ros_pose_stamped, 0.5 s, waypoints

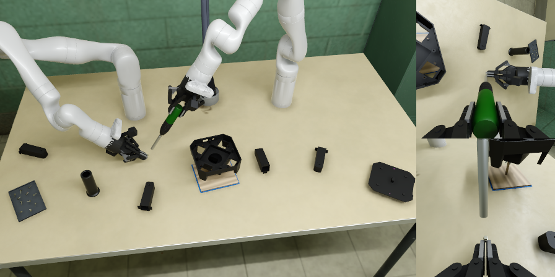R 358 -296 59, 0 71 -71, 100 0 0, 2. L 357 -144 273, 0 -49 -87, 0 -87 49, 31. Camera 1292 -143 1121, -68 7 -73, 12 99 -1
right_pose: {position: {x: 0.3582, y: -0.2963, z: 0.0590}, orientation: {x: -0.655, y: -0.653, z: -0.271, w: 0.268}}
right_gripper: {position: 0.0019}
left_pose: {position: {x: 0.3570, y: -0.1440, z: 0.2734}, orientation: {x: 0.967, y: 0.000, z: -0.002, w: 0.255}}
left_gripper: {position: 0.0309}

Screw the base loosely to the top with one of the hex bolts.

right_pose: {position: {x: 0.3583, y: -0.2961, z: 0.0593}, orientation: {x: -0.655, y: -0.652, z: -0.271, w: 0.268}}
right_gripper: {position: 0.0003}
left_pose: {position: {x: 0.3591, y: -0.1493, z: 0.2669}, orientation: {x: 0.966, y: 0.000, z: -0.002, w: 0.257}}
left_gripper: {position: 0.0000}
